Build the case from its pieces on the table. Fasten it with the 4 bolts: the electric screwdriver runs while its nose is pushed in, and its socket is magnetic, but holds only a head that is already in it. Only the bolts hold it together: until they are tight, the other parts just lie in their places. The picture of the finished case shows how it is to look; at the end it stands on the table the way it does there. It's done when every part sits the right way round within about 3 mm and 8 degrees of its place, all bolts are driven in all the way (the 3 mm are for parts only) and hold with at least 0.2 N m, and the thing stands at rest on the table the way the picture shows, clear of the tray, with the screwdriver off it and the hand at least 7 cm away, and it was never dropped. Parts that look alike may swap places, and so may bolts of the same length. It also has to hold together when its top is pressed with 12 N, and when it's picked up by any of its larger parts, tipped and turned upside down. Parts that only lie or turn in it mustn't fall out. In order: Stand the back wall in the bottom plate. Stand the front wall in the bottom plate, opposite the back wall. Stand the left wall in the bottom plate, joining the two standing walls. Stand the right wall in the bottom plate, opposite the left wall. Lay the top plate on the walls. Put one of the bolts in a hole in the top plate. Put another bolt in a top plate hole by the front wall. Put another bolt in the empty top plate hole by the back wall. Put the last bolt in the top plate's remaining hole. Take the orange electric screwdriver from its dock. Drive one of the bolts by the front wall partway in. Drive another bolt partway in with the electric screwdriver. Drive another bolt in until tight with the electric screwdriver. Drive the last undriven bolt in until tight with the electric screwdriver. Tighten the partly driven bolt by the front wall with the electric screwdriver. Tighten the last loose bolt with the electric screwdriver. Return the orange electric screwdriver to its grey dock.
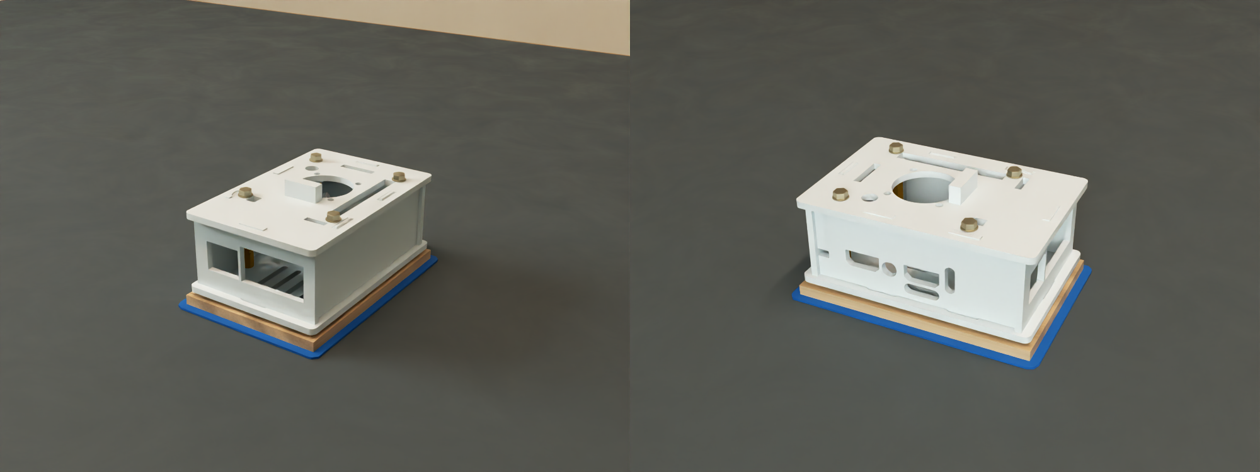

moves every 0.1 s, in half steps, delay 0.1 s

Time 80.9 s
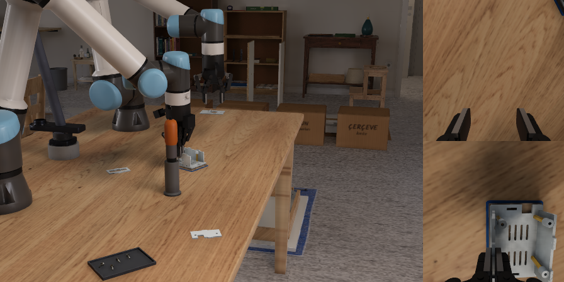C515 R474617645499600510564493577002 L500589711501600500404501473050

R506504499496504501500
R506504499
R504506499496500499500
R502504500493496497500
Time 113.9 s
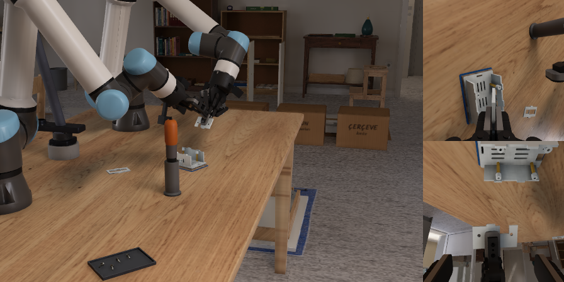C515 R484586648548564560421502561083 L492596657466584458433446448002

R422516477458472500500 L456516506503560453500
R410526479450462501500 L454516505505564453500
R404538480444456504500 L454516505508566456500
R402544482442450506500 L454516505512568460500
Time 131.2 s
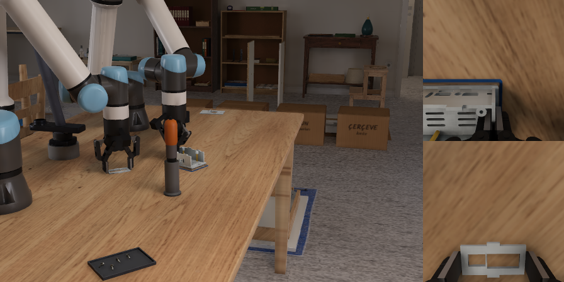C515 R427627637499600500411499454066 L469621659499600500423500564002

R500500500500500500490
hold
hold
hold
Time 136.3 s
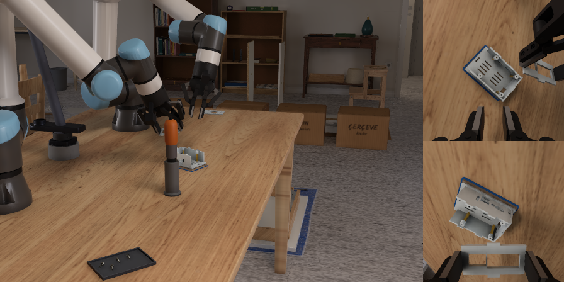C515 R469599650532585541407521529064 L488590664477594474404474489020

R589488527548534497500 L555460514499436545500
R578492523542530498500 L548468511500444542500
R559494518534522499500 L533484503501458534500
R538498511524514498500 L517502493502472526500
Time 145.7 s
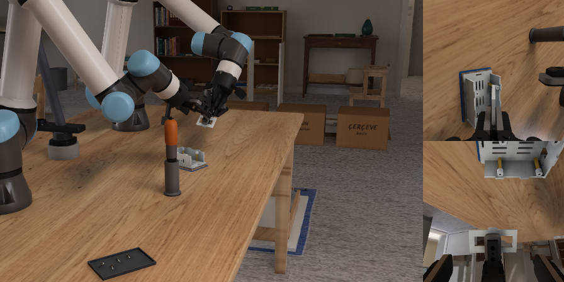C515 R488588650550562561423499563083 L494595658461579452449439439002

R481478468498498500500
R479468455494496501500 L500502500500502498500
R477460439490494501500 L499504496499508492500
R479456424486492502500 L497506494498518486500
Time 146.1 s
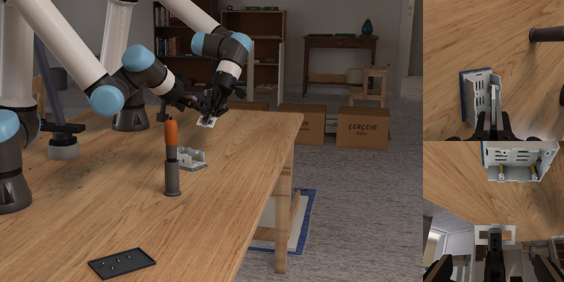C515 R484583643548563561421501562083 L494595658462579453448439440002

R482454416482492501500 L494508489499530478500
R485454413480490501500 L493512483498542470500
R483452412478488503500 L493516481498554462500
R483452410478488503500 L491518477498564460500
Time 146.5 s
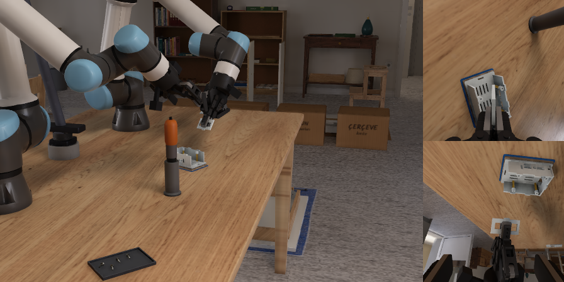C515 R480573624545570556417508556083 L493598655466585461424450459002

R481454410478488503500 L490516475500568460500
R481458410479488505500 L491518477503568463500
R482468406479488505500 L490516475503570467500
R484480403481486505500 L490518475506572469500
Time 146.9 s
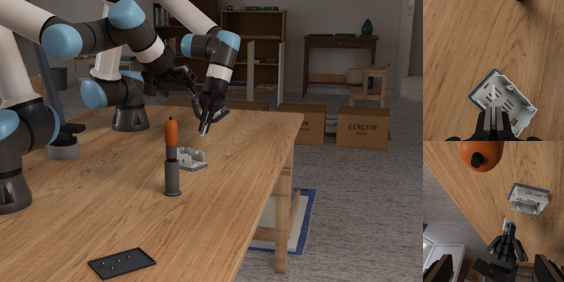C515 R476563605539578549413515546083 L491601650475594477403476505002

R484494403481486505500 L490518475506572473500
R484506403479486505500 L493520477507566477500
R484516403479486505500 L491526483508552483500
R481520400479484505500 L492532487506540487500
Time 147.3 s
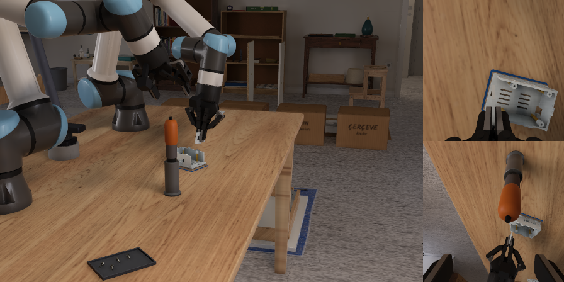C515 R473562584533585541408519535083 L490606644486599492415492552002

R479522398481484507500 L493538493503524493500
R479522396481484507500 L493540497502512498500
R481520396481484507500 L496538499
R483518397481484507487 L496534501
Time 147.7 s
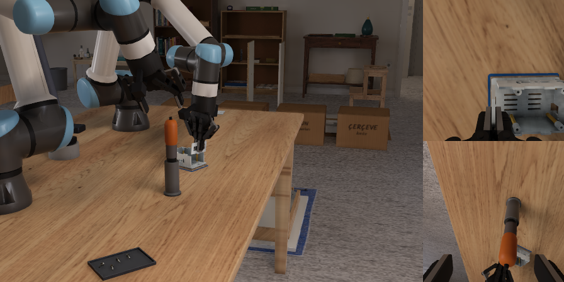C515 R469566565527590534405520523083 L488613643489599497424494565002

R481522400481484509500 L498524502
R479530402481484509472 L500514502
R480538406483484507500
R481546410483484507482 L500502500
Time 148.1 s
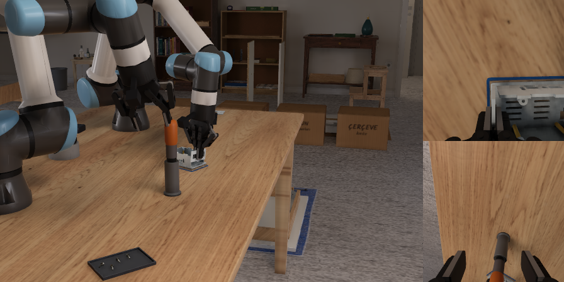C515 R464572541519595524402517507051 L488619643489599497424494565002

R483554416485486508500
R486560417485486508483
R488566419485486506500
R488570419487488506500
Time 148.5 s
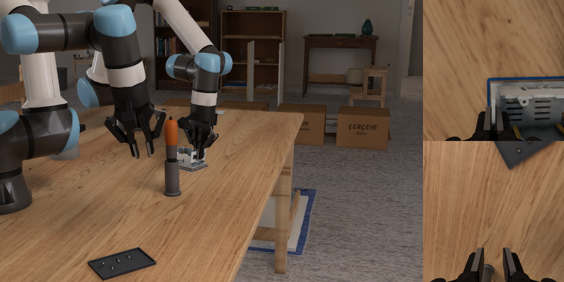C515 R461584523512598517401513494012 L488619643489599497424494565002

R488570421487488508500
R486570421487486508500
R484570421487486508500
R485570425487488506500
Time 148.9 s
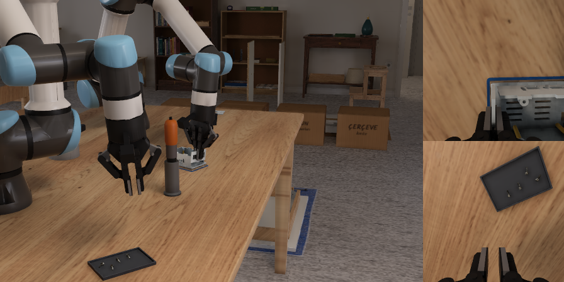C515 R459597508506599511402508484012 L488619643489599497424494565002

R488562433487488506500
R492550443489490506500
R494536458493494505500
R496524474494496503500
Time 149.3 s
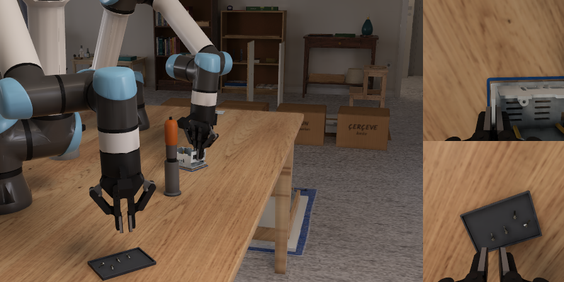C515 R456611492501600503403501475012 L488619643489599497424494565002

R498510488
hold
hold
hold
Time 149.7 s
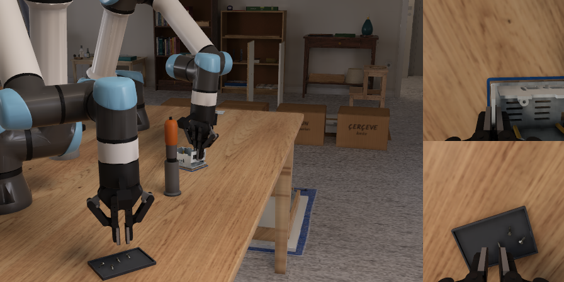C515 R455613490500600501404500474012 L488619643489599497424494565002

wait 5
L500502502
L498504502500500498500
L499506504
L499506504500498498500
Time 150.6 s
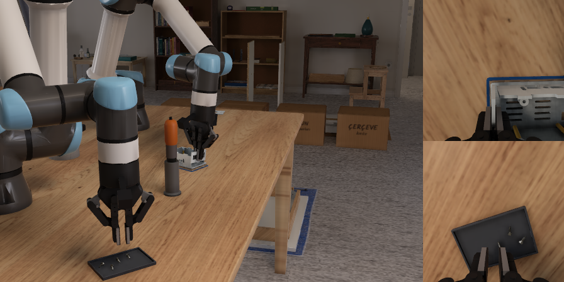C515 R455613490500600501404500474012 L488619644490599497424494565002

L501506504500498498500
L500504502
L498502502
L498502502
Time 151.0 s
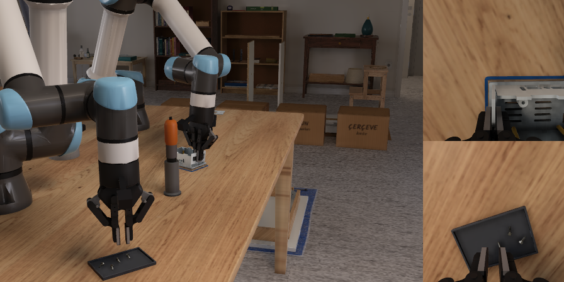C515 R455613490500600501404500474012 L488620644491600497423495564002

L500504500
L500506500
hold
L498502500
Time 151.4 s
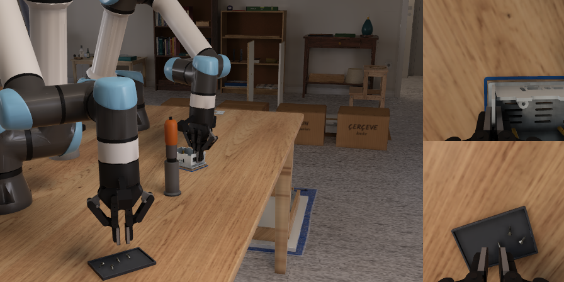C515 R455613490500600501404500474012 L488621644491600497423495564002

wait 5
L500502500
hold
L502502500
hold
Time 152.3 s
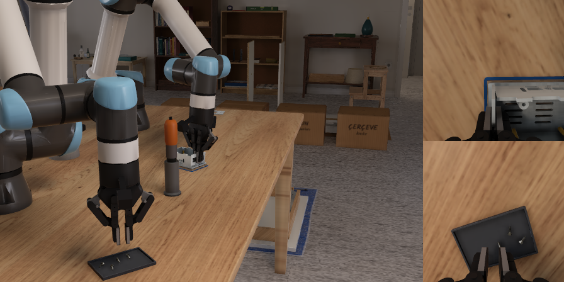C515 R455613490500600501404500474012 L488621644491600497423495564002

hold
L502502502
L505502505
L505502507
hold
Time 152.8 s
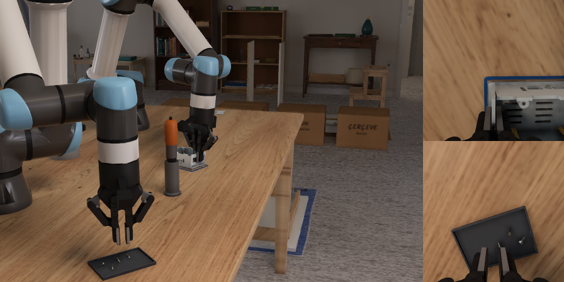C515 R455613490500600501404500474012 L488621645491600497423495564002

L503504504501500496500
L500504502503500492500
L500504500504500489500
L500506498505500491500
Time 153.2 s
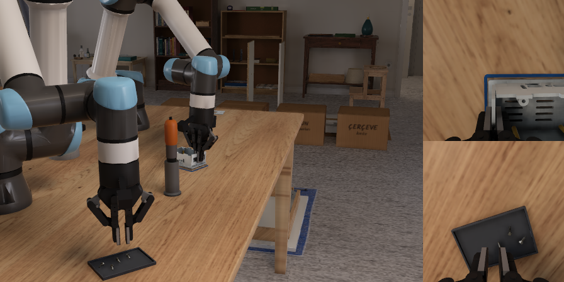C515 R455613490500600501404500474012 L488621645495600497423498564002

L500508498503500492500
L498508498501500494500
hold
hold
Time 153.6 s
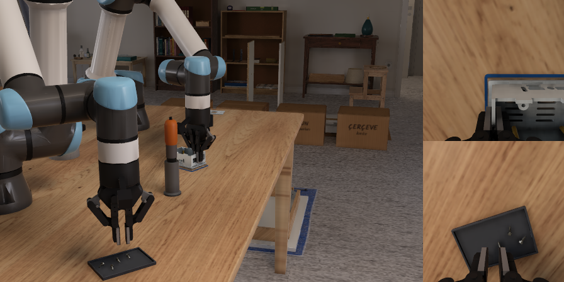C515 R455613490500600501404500474012 L488621645500600500423500564002

L500508498
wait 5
L500504500
L502500500
L502498500
L502498500500498500500
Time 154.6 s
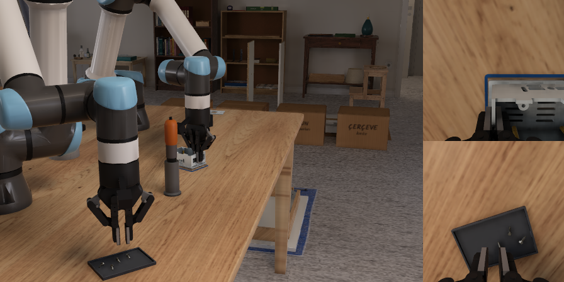C515 R455613490500600501404500474012 L488621645500600500423500564002

hold
L502496498500502498500
hold
L502496500500498500500
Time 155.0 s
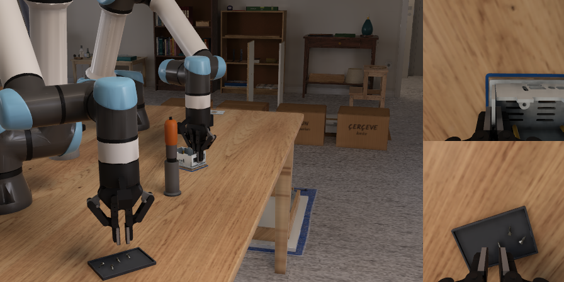C515 R455613490500600501404500474012 L488621645500600500423501564002

L502496500499498508500
L501494496494500517500
L499496494494502517500
hold
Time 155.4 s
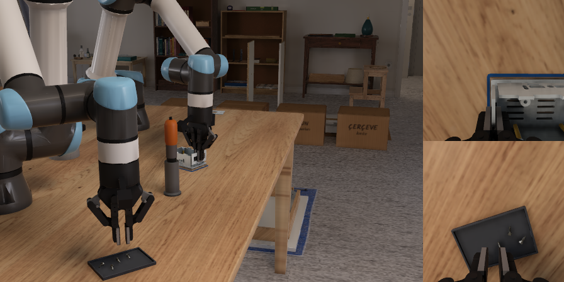C515 R455613490500600501404500474012 L489620644493600497423496564002

hold
hold
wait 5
L500502502
L498504502
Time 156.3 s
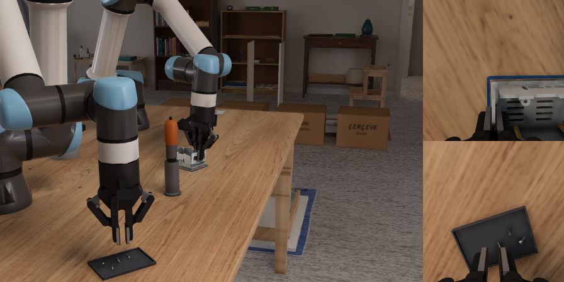C515 R455613490500600501404500474012 L488620644491600497423495564002

L496504501
L496502501
L498502502
L498502502
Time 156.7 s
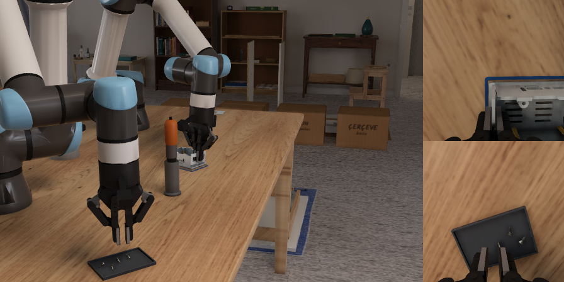C515 R455613490500600501404500474012 L488621644491600497423495564002

L498504502
hold
L500504500
L500504500
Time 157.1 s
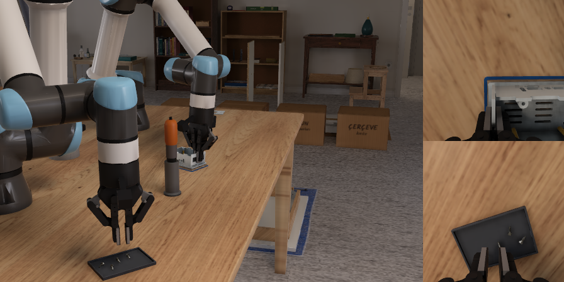C515 R455613490500600501404500474012 L488621644491600497423495564002

hold
hold
hold
hold
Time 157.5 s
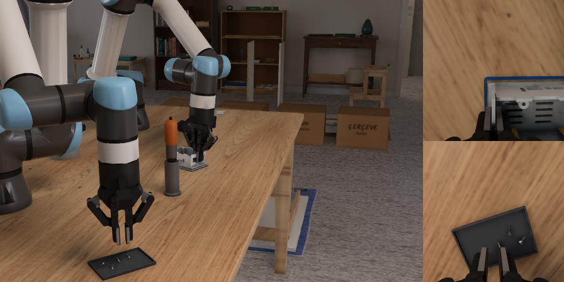C515 R455613490500600501404500474012 L488621644491600497423495564002

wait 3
L500502498
L502502498
L502504500
L502502502
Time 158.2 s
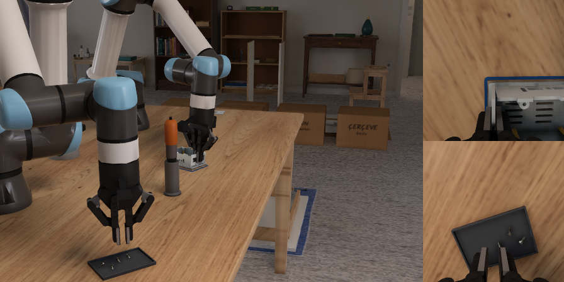C515 R455613490500600501404500474012 L488621644491600497423495564002

L503502506
L505502507
L505502507
L505502505501500496500
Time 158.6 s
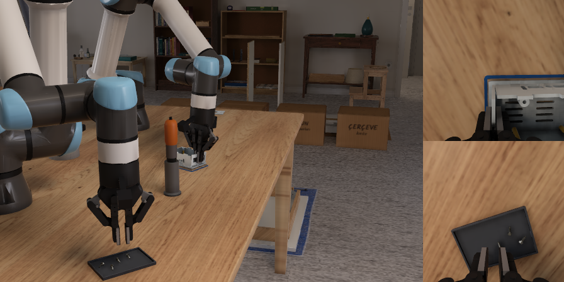C515 R455613490500600501404500474012 L488621645491599496424495564002

L503502506503500493500
L503504504505500491500
L500504502506500489500
L500506502504500489500
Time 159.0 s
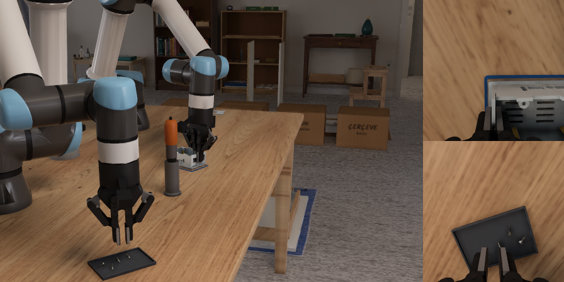C515 R455613490500600501404500474012 L488621645495600497423498564002

L500508500503500492500
L500506500
L500504500502500498500
hold
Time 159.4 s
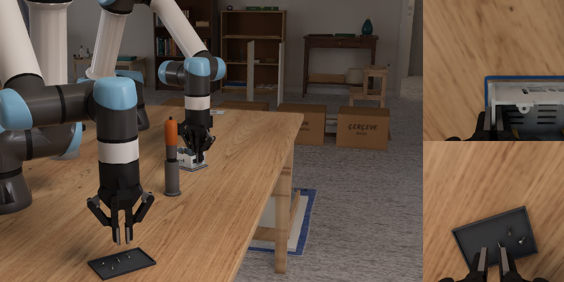C515 R455613490500600501404500474012 L488622645500600499423500564002

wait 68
L500504500500500500514
L500504500500500500505
hold
hold
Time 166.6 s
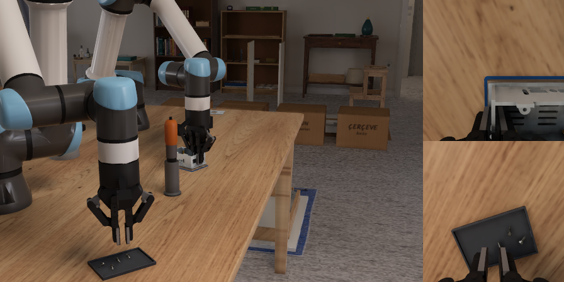C515 R455613490500600501404500474012 L488623645500600499423500564011

hold
L500496500
L500490500
L502480500
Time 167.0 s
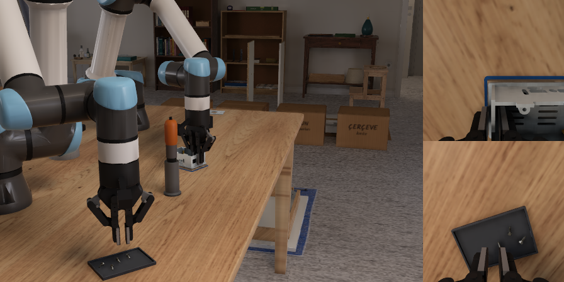C515 R455613490500600501404500474012 L488622645500600499423500564011

L502470500
L500458500
L500452500500500500504
L500450512
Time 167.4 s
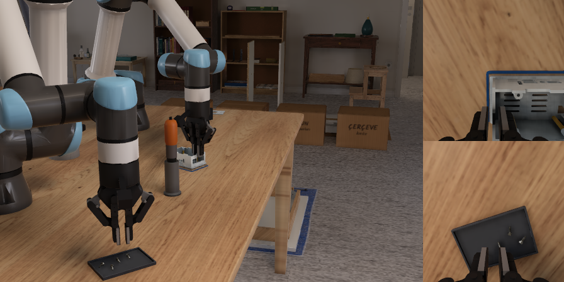C515 R455613490500600501404500474012 L488613645500600499423501564015

L500452526500498500500
L501464548500496500500
L502476570502494500500
L505486588500492500500
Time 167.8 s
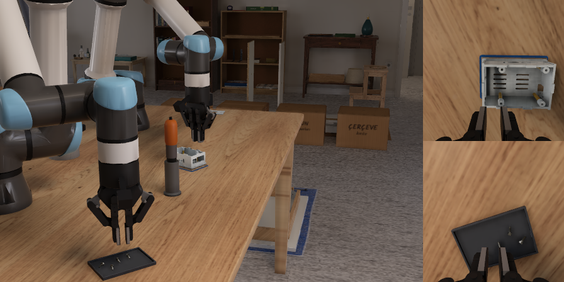C515 R455613490500600501404500474012 L488605655501600499422501562015

L508496598500492500500
L507500604502492502500
L505502604502492502504
L504502607502492500500
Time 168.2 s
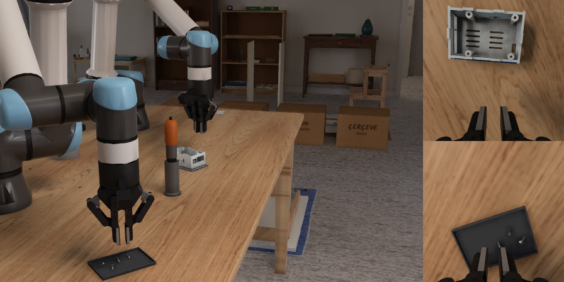C515 R455613490500600501404500474012 L489604677500600499418501557019

L504502609502492500500
L504500609502492500500
L504500611502490500503
L504498609502490500500
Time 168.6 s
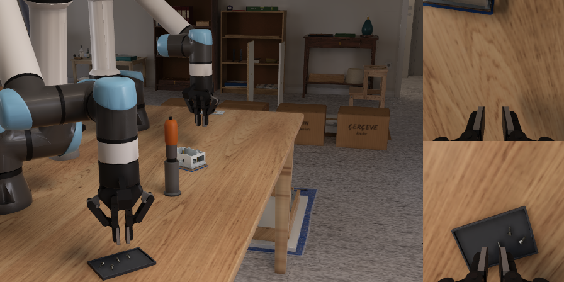C515 R455613490500600501404500474012 L490605701501600498414501552021

L505498602504492499500
L505500600504492499500
L503502605502492502500
L506502608502492502500
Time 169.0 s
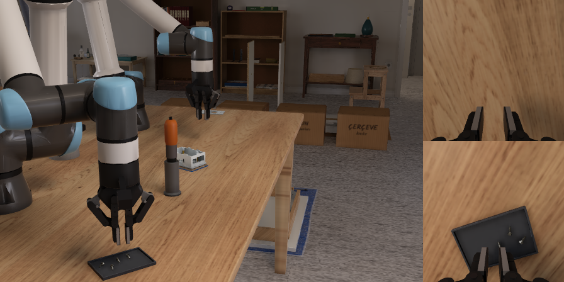C515 R455613490500600501404500474012 L491605724501600499411501546022

L508502610504492499500
L508502610504490499500
L508498608502490500500
L508498606502492500500
